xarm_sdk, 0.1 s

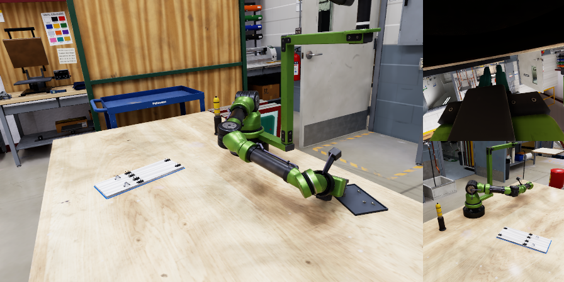R -31 459 32, -87 -31 -39, 33 -94 0, 14. Camera 621 1013 473, -38 -86 -33, -90 43 -8
arm.set_servo_cartesian([-31.2, 458.5, 32.0, 179.9, 66.9, 19.3])
arm.set_gripper_position(129)

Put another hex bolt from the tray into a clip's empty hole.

arm.set_servo_cartesian([-31.8, 458.1, 29.4, 179.9, 70.0, 19.3])
